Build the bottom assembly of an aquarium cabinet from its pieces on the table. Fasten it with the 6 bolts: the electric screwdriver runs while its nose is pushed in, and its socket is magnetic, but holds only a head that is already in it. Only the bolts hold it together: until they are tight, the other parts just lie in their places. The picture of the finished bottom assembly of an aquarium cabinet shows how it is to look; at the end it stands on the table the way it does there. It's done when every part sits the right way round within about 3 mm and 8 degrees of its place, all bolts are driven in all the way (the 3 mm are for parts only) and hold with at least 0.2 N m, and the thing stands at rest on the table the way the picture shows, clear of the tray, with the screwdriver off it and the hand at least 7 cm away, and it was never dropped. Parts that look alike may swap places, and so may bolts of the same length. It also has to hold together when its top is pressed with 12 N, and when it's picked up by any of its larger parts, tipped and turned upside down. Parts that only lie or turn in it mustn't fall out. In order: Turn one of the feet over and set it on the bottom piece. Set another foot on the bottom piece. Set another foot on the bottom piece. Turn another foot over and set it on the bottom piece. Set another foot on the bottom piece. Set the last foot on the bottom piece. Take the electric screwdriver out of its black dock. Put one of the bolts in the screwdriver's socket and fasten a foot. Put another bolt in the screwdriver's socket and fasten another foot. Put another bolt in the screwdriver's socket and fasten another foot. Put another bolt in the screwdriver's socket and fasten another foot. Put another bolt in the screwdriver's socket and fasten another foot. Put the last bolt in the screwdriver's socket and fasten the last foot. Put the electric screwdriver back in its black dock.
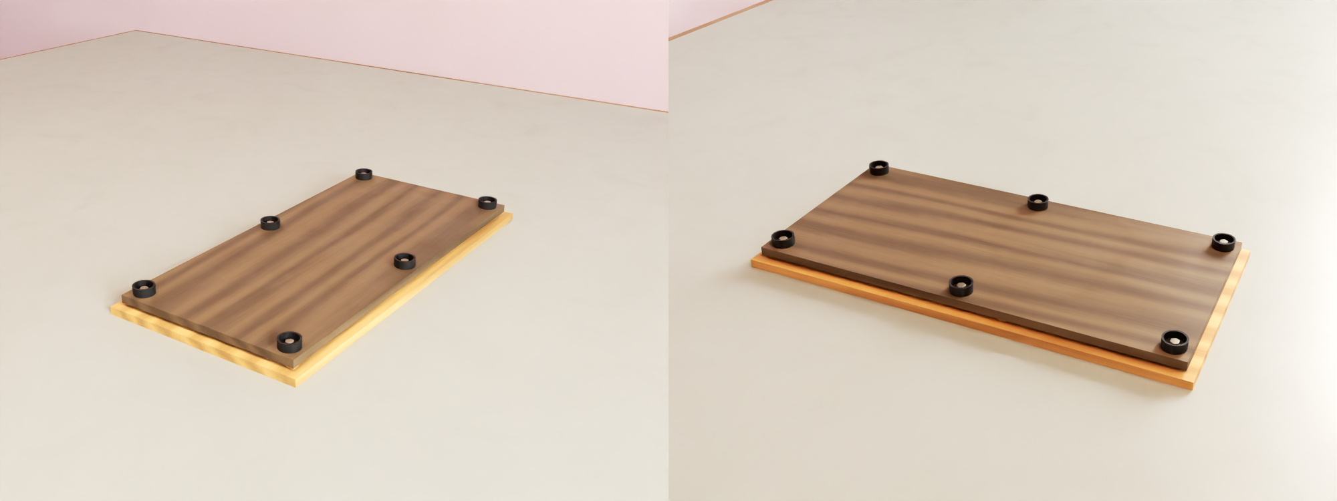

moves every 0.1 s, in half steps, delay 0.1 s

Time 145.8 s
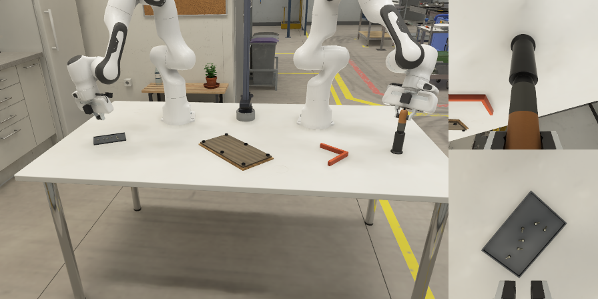C525 R352644646517597514587492452014e411511689 L676633599467589468568499427030e625509669

R494490499491464498500
R494492499491464498500
R494492499491464498500
R496494499492464499500
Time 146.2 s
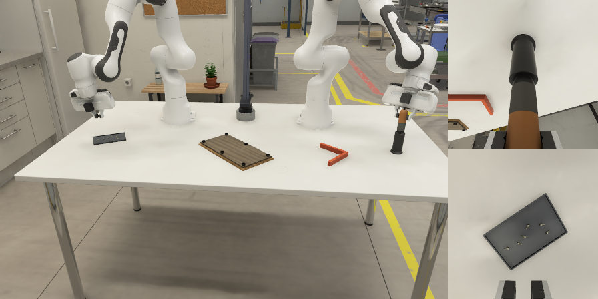C525 R351642646515598513597488479014e412510691 L676633599466589468568499427030e625509669

R495494497492464499500
R496498499494462499500
R494498499494462499500
R494500499494464499500
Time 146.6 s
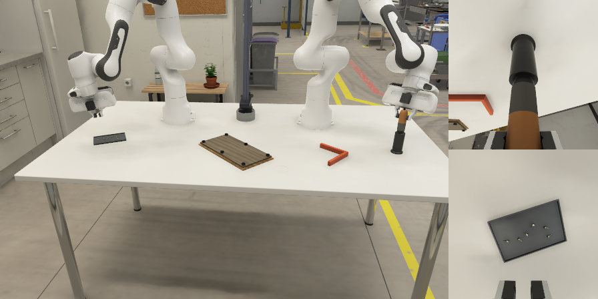C525 R350641646513599511599487507014e413510692 L676633599466589468568499427030e625509669

R494500499494464499500
R496500499494464499500
R496500499494464499500
R494500499494464501500
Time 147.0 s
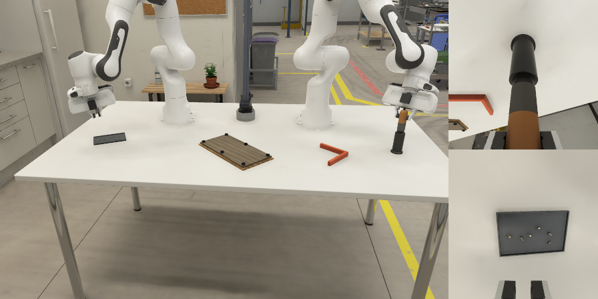C525 R349641646511599509593487535014e413510692 L676633599467589468568499427030e625509669

R494502499494462501500
R496504499494462501500
R496504499494464499500
R494504499494464501500
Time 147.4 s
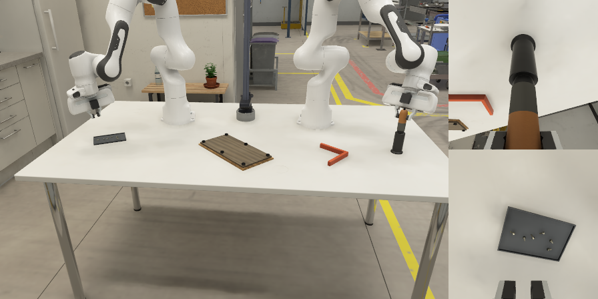C525 R348641645508599507579489560014e412510692 L676633599467589468568499427030e625509669

R494504499496462501500
R496506499496462501500
R496508499496464501500
R494510501496464501500
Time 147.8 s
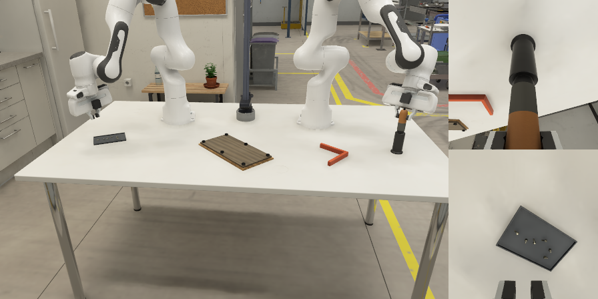C525 R346642645506600506559492580014e412510691 L676633599467589468568499427030e625509669

R494510499494462501500
R494510499494462503500
R496512499496464503500
R496516499498464502500
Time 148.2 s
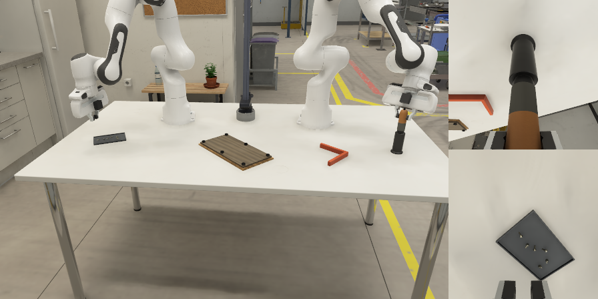C525 R345644645503600503534496594014e410511690 L676633599467589468568499427030e625509669

R494518499496462503500
R494520499497462505500
R494524499496466511500
R496532499497468517500
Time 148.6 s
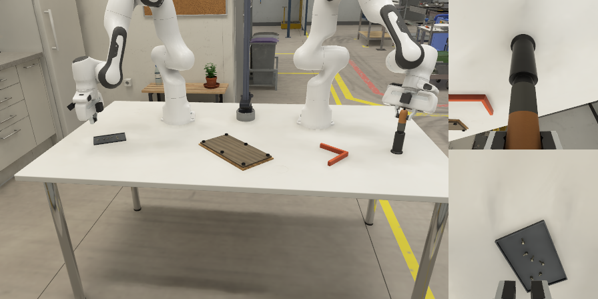C525 R344648645501600502506498600014e408512687 L676633599467589468568499427030e625509669

R494540501497476525500
R496546501496486533500
R498548500496494535500
R498542498496498533500
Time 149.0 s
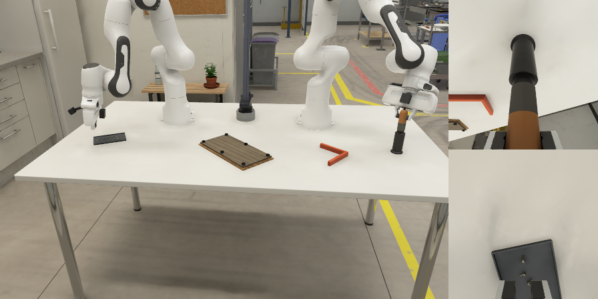C525 R343656645483599498488500599014e404516680 L676633599467589468568499427030e625509669

R496532499495500527500
R498522500497500519500
R498512500498502513500
R498504498
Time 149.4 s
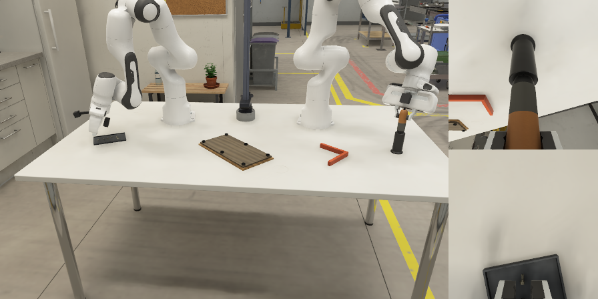C525 R342663645466594495487500599014e406524663 L676633599467589468568499427030e625509670

hold
hold
hold
hold
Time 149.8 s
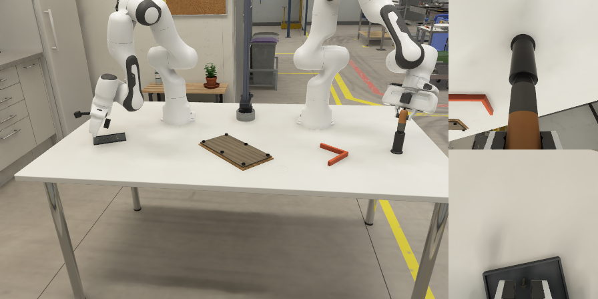C525 R342663644463593495488500599014e407526661 L676633599466588468568499427030e625509669

hold
R500504500500500500495
R500510500
R500516500
R498516500
R500514500
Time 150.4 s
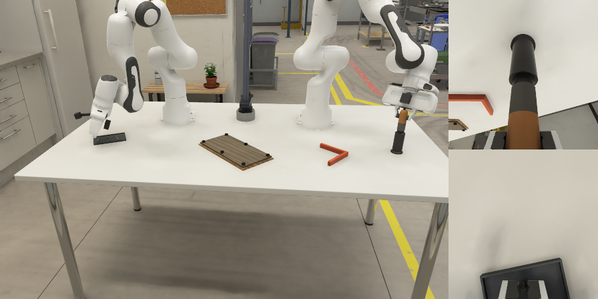C525 R342665645463593495488500599008e406527659 L676633599466589468568499427030e625509669

R500512500
R500510500
R500508500
R500506500
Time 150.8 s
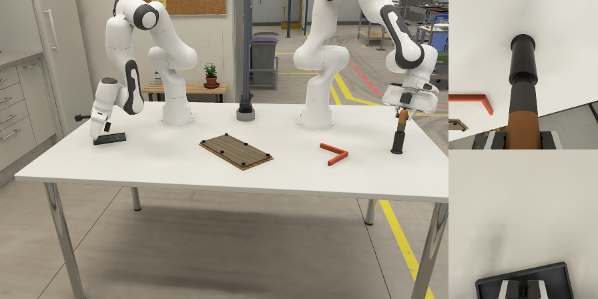C525 R342668645463593495488500599008e405530657 L676633599467589468568499427030e625509669

R500504500
R500504500
hold
R500502500
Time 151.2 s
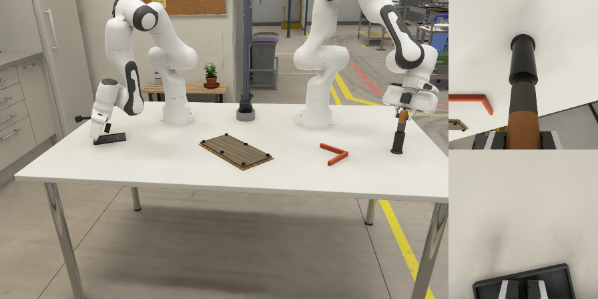C525 R342669644463593495488500599008e404530657 L676633599467589468568499427030e625509669

R500502500
R500504500
Re496500503
hold
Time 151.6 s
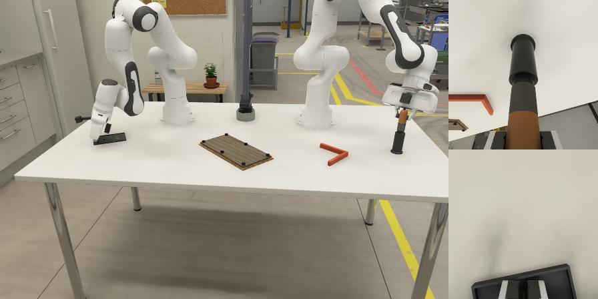C525 R342669644463593495488500599008e404531656 L676633599467589468568499427030e625509669

R500504500
hold
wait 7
R500504500500500500492
hold
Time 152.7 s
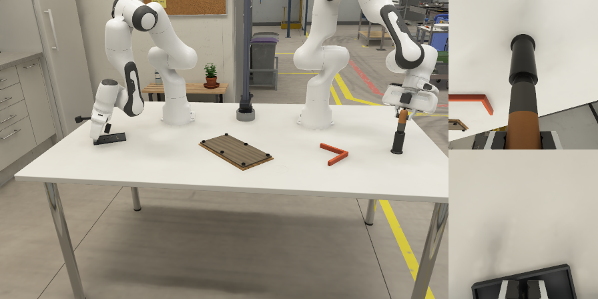C525 R342669644463593495488500599008e403531657 L676633599467589468568499427030e625509670

hold
hold
hold
hold
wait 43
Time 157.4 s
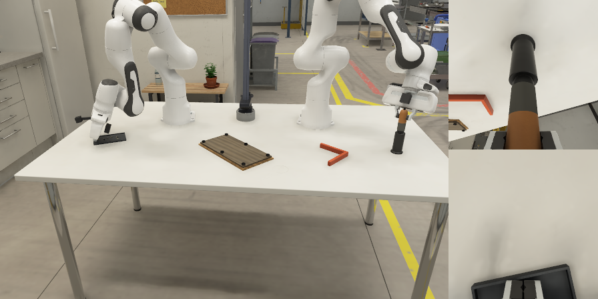C525 R342669645463593495488500599002e403531657 L676633599467589468568499427030e625509670

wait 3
R502500500501500496500 L500490500
R502492500502500491500 L500476500
R502474500503500483500 L500452500
R504454499503500471500 L500426500
R504440499503500463500 L500410500
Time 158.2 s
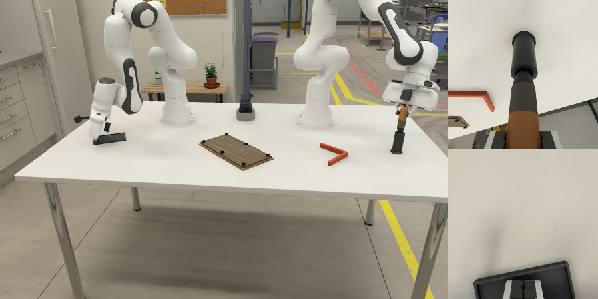C525 R342667645469595497488499599002e403527662 L676629599466588468568500427030e625508675

R506430499505500460500e501440626 L500408500
R523428492503500463500 L483420495500504498500
R555434478504498465500 L450438485500510498500
R582446469504498469500 L420458476502518498500
